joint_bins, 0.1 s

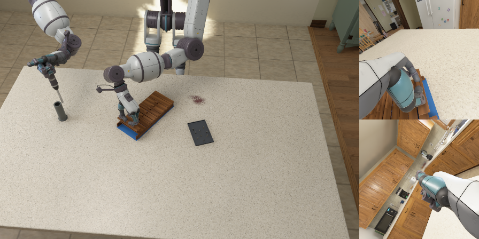R joints 88 74 -115 115 -36 -65 -146, 698 -429 354, 92 40 0, 40 -92 0, 0, tips 71 123 96, 33 57 70, 7 45 70. L joints 45 -2 -54 77 -13 -103 109, 703 -111 74, 19 -9 -98, -51 -86 -2, 5, tips 24 -39 133, 27 -72 135, 9 -56 79. Torso joints 560. Base. Camera 1721 210 1376, -63 -4 -77, -8 100 1

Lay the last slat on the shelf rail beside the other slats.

128 128 128 128 128 128 128 0 128 128 128 128 128 128 128 128 128 131 129 121 123 133 131 136 0 128 128 128 128 128 128 128 128 128 128 128 128 128
